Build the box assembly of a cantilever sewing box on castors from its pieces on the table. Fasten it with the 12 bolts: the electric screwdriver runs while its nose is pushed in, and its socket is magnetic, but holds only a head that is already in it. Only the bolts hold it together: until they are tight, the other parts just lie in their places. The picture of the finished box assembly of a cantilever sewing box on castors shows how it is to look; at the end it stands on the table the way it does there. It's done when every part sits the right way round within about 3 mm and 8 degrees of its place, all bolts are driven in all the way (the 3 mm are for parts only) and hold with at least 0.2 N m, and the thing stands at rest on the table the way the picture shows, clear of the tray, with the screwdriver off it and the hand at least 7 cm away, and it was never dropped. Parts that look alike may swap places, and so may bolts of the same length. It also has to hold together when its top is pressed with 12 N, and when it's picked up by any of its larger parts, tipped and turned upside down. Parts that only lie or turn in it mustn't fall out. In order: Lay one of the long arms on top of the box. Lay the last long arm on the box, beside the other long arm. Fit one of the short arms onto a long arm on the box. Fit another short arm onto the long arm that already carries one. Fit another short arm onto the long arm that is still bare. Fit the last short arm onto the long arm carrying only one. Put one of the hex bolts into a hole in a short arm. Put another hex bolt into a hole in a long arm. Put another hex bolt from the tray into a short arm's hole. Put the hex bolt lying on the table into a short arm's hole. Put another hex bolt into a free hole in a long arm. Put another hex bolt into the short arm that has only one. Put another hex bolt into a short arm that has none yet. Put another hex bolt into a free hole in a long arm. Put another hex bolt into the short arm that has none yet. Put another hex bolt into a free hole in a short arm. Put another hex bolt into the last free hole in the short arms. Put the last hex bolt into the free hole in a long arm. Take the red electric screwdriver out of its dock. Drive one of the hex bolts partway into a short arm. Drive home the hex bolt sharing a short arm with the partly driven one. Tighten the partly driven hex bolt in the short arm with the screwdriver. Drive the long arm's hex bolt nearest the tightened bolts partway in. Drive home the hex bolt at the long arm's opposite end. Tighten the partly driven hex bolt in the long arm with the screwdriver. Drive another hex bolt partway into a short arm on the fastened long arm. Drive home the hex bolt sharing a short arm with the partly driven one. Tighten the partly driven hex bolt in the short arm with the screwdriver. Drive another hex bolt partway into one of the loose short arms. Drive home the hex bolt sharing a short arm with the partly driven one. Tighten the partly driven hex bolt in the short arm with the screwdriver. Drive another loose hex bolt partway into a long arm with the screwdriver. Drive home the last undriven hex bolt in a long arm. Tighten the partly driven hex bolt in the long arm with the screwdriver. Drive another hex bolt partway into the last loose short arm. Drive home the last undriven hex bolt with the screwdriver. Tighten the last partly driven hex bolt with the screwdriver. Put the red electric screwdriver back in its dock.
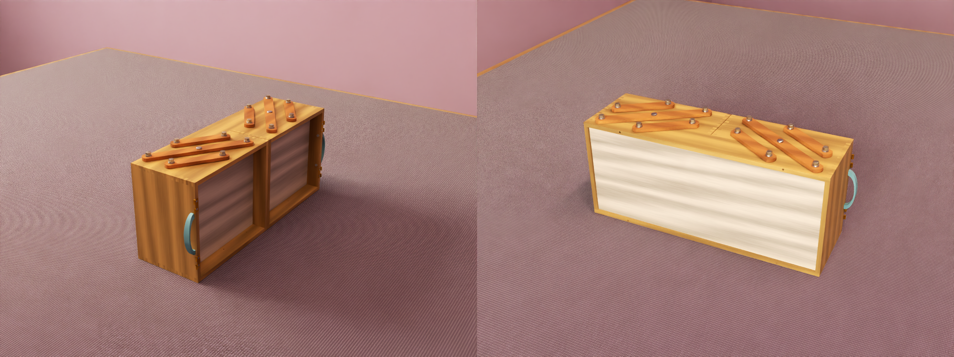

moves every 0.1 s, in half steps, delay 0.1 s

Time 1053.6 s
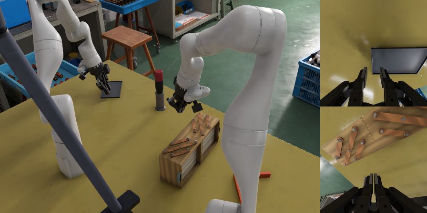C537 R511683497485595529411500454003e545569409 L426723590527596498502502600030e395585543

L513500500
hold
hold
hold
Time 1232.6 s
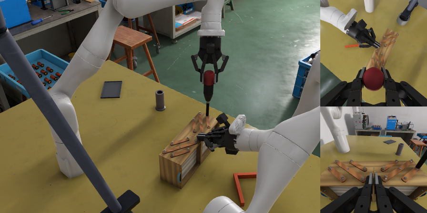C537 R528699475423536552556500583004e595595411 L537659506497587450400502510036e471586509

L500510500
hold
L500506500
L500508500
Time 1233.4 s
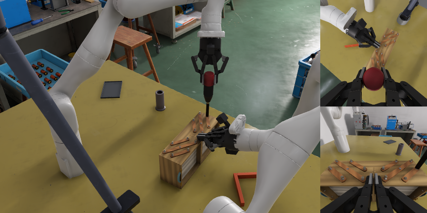C537 R528699475423536552556500583004e594595411 L537660506497587450400502510036e471586509

hold
hold
hold
hold
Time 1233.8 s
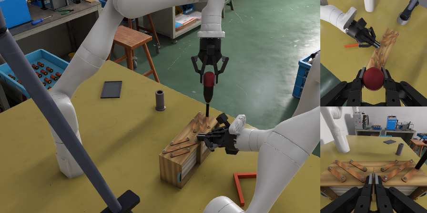C537 R528699475423536552556500583004e595595411 L537661506497587450400502510036e471586509

R501508498
R500510497
hold
hold
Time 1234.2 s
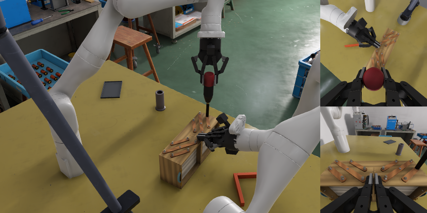C537 R528699475423536552556500583004e595595411 L537661506497587450400502509036e471586509

hold
hold
hold
hold
hold
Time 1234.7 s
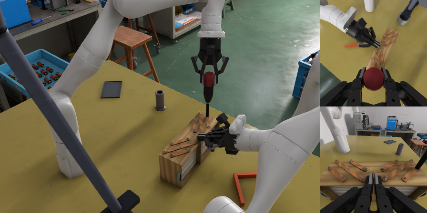C537 R528699475423536552556500583003e595595411 L537661506497587450400502510036e471586509

L500502500
L500496500
hold
R501508498
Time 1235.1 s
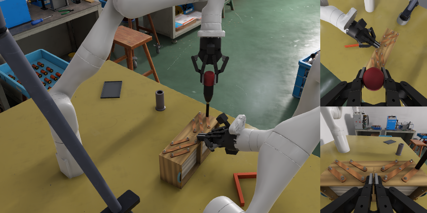C537 R528699475423536552556500583004e595595411 L537660506497587450400502510036e471586509

R500510497
R501508498
hold
hold
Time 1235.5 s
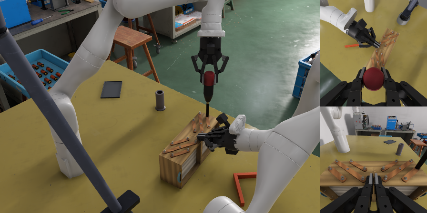C537 R528699475423536552556500583004e595595411 L537660506497587450400502510036e471586509

R500510497
R500512497
hold
R500510497
hold
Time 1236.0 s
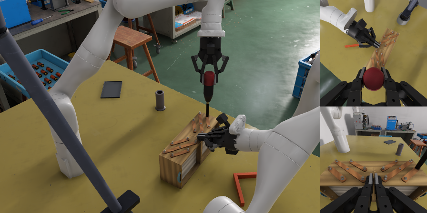C537 R528699475423536552556500583003e595595411 L537660506497587450400502510036e471586509

hold
hold
hold
hold
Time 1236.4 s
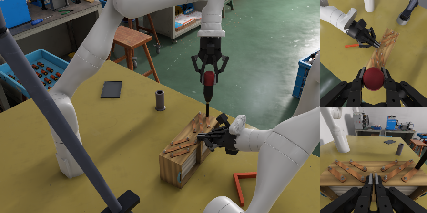C537 R528699475423536552556500583004e595595411 L537660506497587450400502510036e471586509

hold
hold
hold
hold
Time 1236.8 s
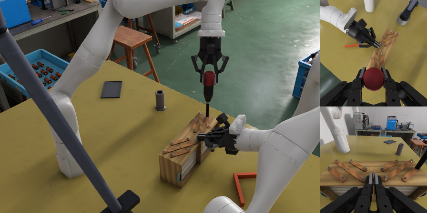C537 R528699475423536552556500583003e595595411 L537660506497587450400502510036e471586509

hold
R501506498
R500510497
R501508498
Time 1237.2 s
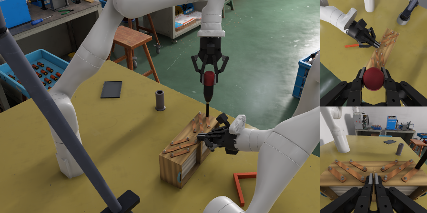C537 R528699475423536552556500583004e595595411 L537660506497587450400502510036e471586509

R500510497
R501508498
R500510497
hold
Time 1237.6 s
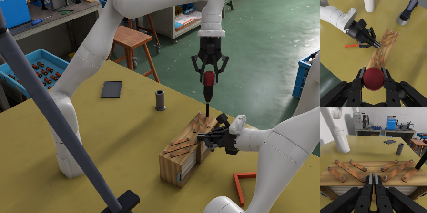C537 R528699475423536552556500583004e595595411 L537660506497587450400502510036e471586509

hold
hold
R501508498 L500498500
R500512497 L500494500
R501508498 L500486500
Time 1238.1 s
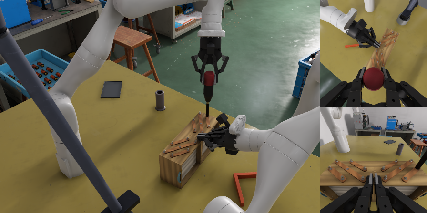C537 R528699475423536552556500583004e595595411 L537660506497587450400502510036e471586509

R500510497 L500478500
L498468503
L494468505
L486472512
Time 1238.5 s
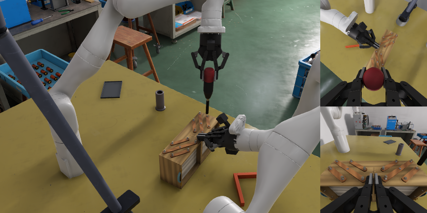C537 R528699475423536552556500583004e595595411 L537656506496587451400501510036e471586509

L478476519
L475482523
L476488522
L485494513
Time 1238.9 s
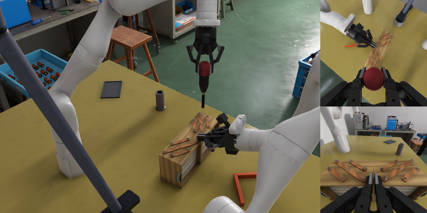C537 R528699475423536552556500583004e595595411 L532651510497587450400502510036e468584510

L491498506
hold
hold
hold
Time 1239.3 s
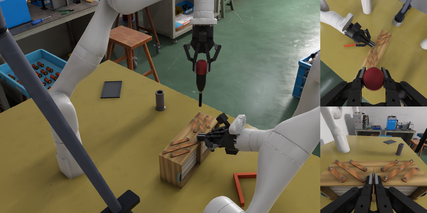C537 R528699475423536552556500583004e595595411 L531651511496587450400501510036e467583511

L502498501
hold
hold
hold
hold
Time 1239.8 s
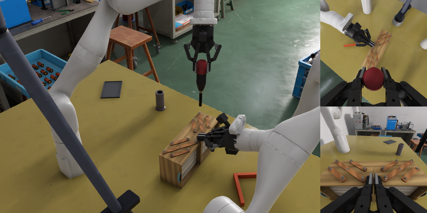C537 R528699475423536552556500583004e595595411 L531651512496587450400501510036e467584511

hold
hold
hold
hold
hold
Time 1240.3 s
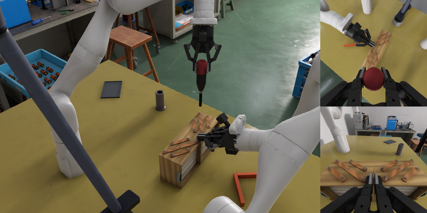C537 R528699475423536552556500583004e595595411 L531651512496587450400501510036e467584511

hold
hold
hold
hold
hold
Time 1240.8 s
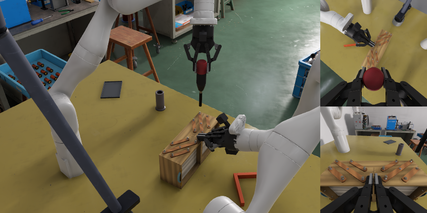C537 R528699475423536552556500583004e595595411 L531651512496587450400501510036e467584511

hold
R501508498
hold
hold
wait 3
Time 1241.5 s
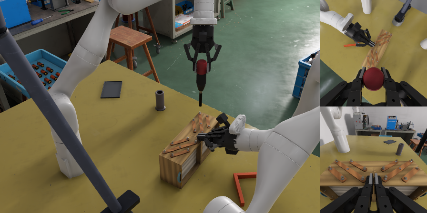C537 R528699475423536552556500583004e594595411 L531651512496587450400501510036e467584511

hold
R500510497
hold
hold
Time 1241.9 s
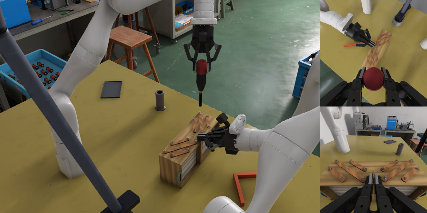C537 R528699475423536552556500583004e594595411 L531651512496587450400501510036e467584511

hold
hold
hold
hold
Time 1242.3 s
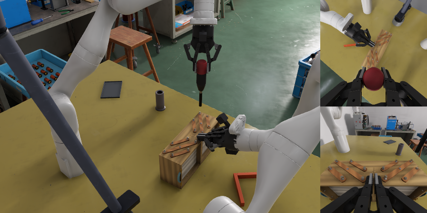C537 R528699475423536552556500583004e595595411 L531651512496587450400501510036e467584511

hold
hold
hold
R501508498
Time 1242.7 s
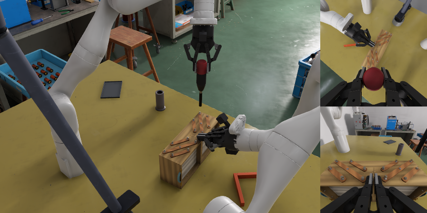C537 R528699475423536552556500583003e595595411 L531651512496587450400501510036e467584511

hold
R500510497
R500510497
hold
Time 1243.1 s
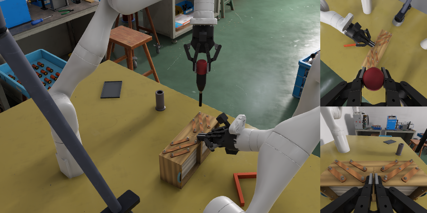C537 R528699475423536552556500583004e595595411 L531651512496587450400501510036e467584511

hold
hold
hold
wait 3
R501508498
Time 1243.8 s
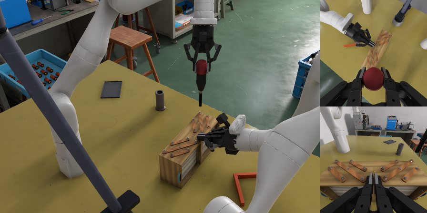C537 R528699475423536552556500583004e595595411 L531651512496587450400501510036e467584511

hold
R500510497
hold
hold
L500504500
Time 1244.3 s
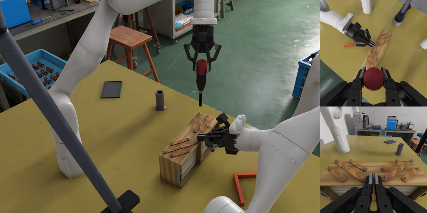C537 R528699475423536552556500583004e595595411 L531651512496587450400501510036e467584511

L500510500
L500512500
L500512500
L498512499
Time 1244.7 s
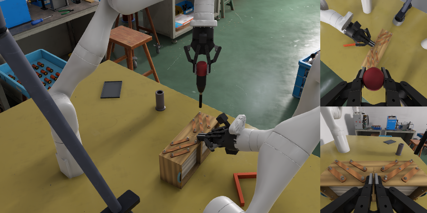C537 R528699475423536552556500583004e595595411 L531653512496587450400501510036e467584511

L498512499
L500510500
L499512502
L499514502
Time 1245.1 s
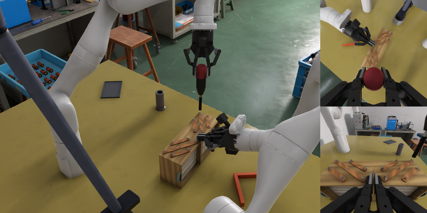C537 R528699475423536552556500583004e595595411 L531656511496587450400501510036e467583511

R501508498 L500512500
R500512497 L500506500
hold
R500510497
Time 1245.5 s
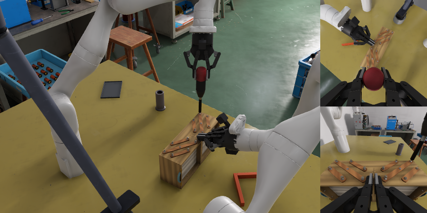C537 R528699475423536552556500583004e595595411 L531658511496587450400501510036e467584511

hold
Le496502509
R501508498
R500510497
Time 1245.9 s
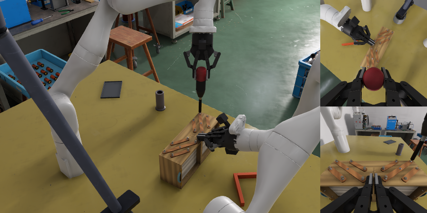C537 R528699475423536552556500583004e595595411 L531658511496587450400501510036e466584511

R501508498
hold
R500512497
R501508498
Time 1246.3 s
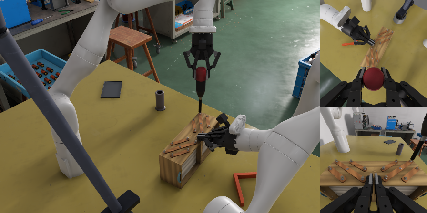C537 R528699475423536552556500583003e595595411 L531658511496587450400501510036e466584512

R500512497
R500510497
hold
hold
hold
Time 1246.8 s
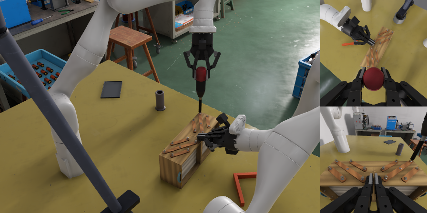C537 R528699475423536552556500583004e595595411 L531658511496587450400501510036e466584512

R500508497
R500510497 L498500499
R501508498
R500510497 L500500497
R501508498 L500500497
R500510497
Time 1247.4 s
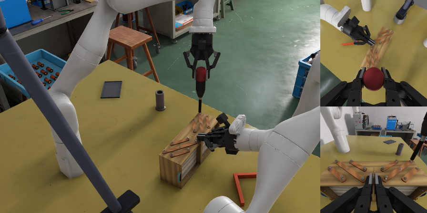C537 R528699475423536552556500583004e595595411 L530658511497587451400502510036e466583512

R501508498 L500502497
R500512497 L500502497497500500500
R501508498 L500504497
R500510497
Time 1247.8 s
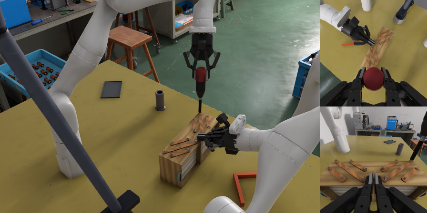C537 R528699475423536552556500583004e595595411 L530658511497587450400502510036e466583511

hold
R500508497
R500510497
R501508498
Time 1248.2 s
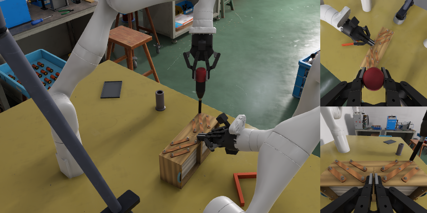C537 R528699475423536552556500583004e595595411 L530659511497587450400502510036e466583512

R500510497
hold
hold
hold
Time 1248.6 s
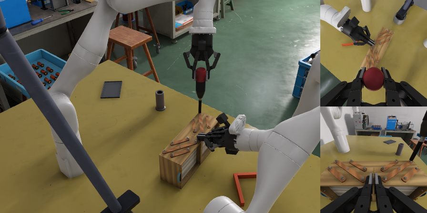C537 R528699475423536552556500583004e595595411 L530659511497587450400502510036e466583512

hold
hold
hold
hold
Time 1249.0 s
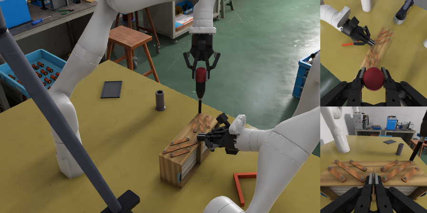C537 R528699475423536552556500583004e595595411 L530659511497587450400502510036e466583512

hold
L500502500
L502508501
L500512503
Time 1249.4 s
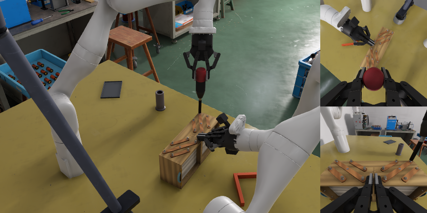C537 R528699475423536552556500583004e595595411 L530659511497587450400502510036e466583512

hold
R500508497
R500510497
hold
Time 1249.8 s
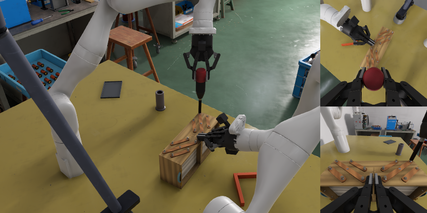C537 R528699475423536552556500583004e595595411 L530659511496586450400502510036e466584512

hold
hold
hold
hold
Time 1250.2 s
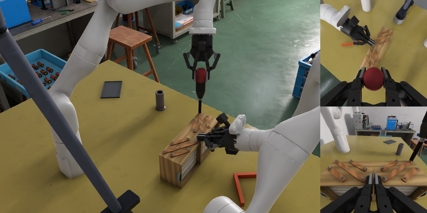C537 R528699475423536552556500583004e595595411 L530659511496586450400502510036e466584512

hold
L500508500
hold
L501508498
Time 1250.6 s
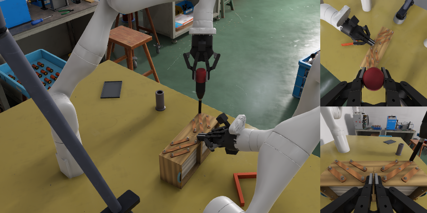C537 R528699475423536552556500583004e595595411 L530660511496586450400502510036e466584512

hold
R501508498
R500510497 L498508499
hold
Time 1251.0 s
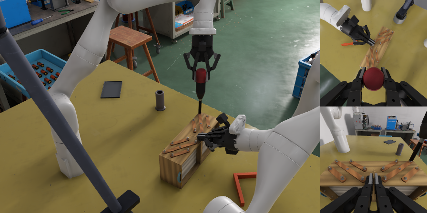C537 R528699475423536552556500583003e595595411 L530660511496587450400501510036e466584512

hold
hold
hold
hold
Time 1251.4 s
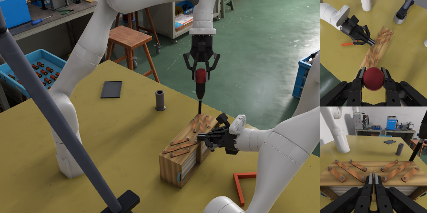C537 R528699475423536552556500583004e595595411 L530660511497587450400502510036e466583512

hold
hold
L500502500
L500496500
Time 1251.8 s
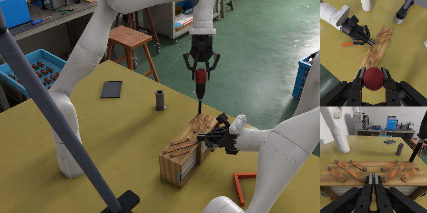C537 R528699475423536552556500583003e595595411 L530660511497587450400502510036e466583512

L500496500
R501508498
R500510497
hold
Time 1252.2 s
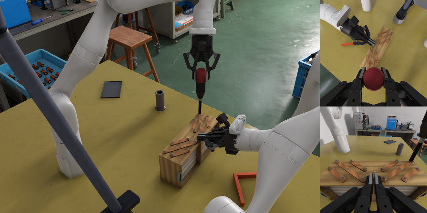C537 R528699475423536552556500583004e595595411 L530659511497587450400502510036e466583512

hold
hold
R501508498
R500510497
hold
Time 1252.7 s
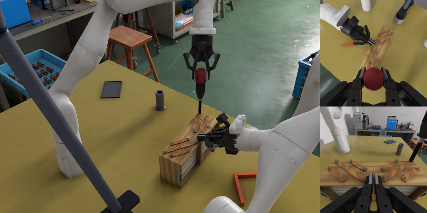C537 R528699475423536552556500583003e595595411 L530659511497587450400502510036e466583512

L500496500
L500494500
L500488500
L500480500
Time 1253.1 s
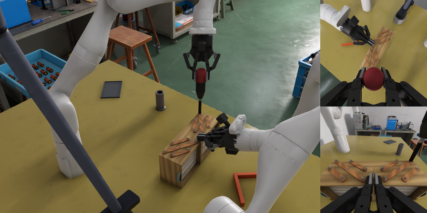C537 R528699475423536552556500583004e595595411 L530659511497587450400502510036e466583512

R501508498 L500472497
R500510497 L500474493
L500476480
L502478464
